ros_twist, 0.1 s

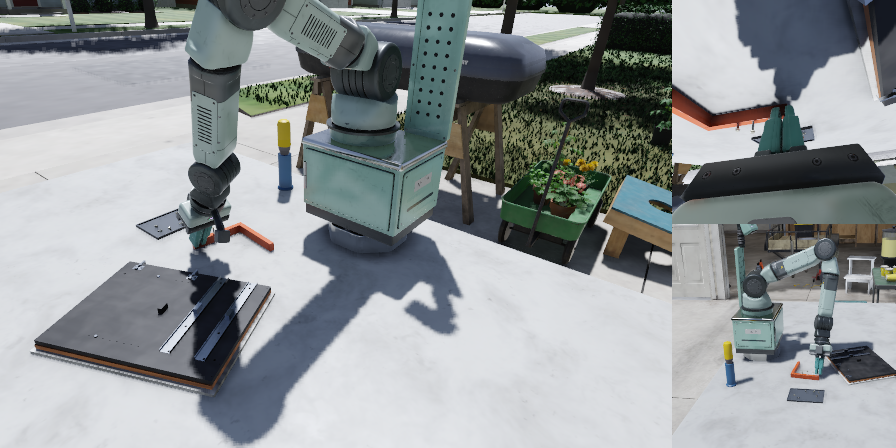R 318 -241 33, -6 -49 -87, 99 -12 0, 6. Camera 778 489 527, -70 -53 -48, -61 79 3

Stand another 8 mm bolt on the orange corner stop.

twist: {linear: {x: 0.000, y: 0.000, z: 0.000}, angular: {x: 0.00, y: 0.00, z: 0.00}}
gripper: {position: 0.013}
